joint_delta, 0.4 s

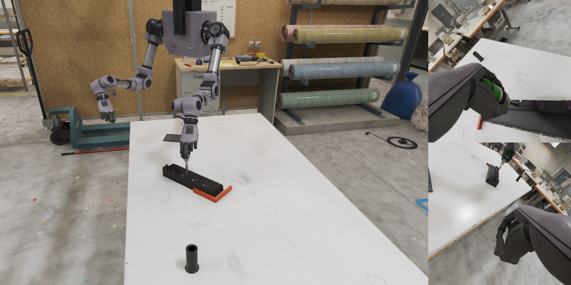R joints 13 8 95 40 -88 -55, 499 -230 143, -1 0 -100, 50 87 -1, 0, tips 16 41 108, 21 50 109, 5 44 70, -11 41 62, -27 38 56. L joints 31 8 67 -3 -67 21, 632 372 170, -7 -4 -100, -92 -38 8, 28, tips 14 -25 124, 22 -68 125, 5 -68 125, -12 -43 56, -28 -40 51. Torso joints 563. Base. Camera 1629 1040 831, -79 -42 -45, -47 88 2

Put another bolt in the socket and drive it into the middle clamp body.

R500501501500500500501t501500500i500499500m500500499r500500499l500500500 L495499499500506502485t504469489i500518494m499518492r500501500l500501501 B500500500
